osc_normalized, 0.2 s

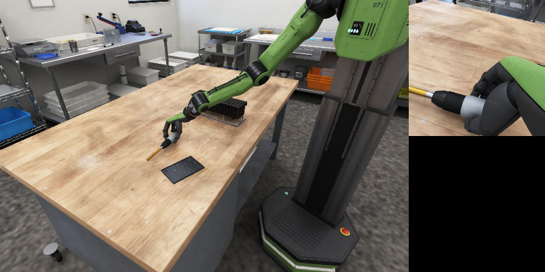R 561 -493 30, 39 13 -91, 33 -94 0, 26, tips 15 25 124, 23 67 125, 6 65 125, -10 43 56. Base. Camera 1001 279 606, -54 -65 -54, -77 64 0

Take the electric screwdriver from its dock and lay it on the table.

[0.006, 0.002, -0.044, 0.008, 0.006, 0.017, 0.77, 0.000, 0.000, 0.000, 0.000, 0.000, 0.000, 0.000, 0.000, 0.000, 0.000, 0.000, 0.000, 0.000, 0.000, 0.000]
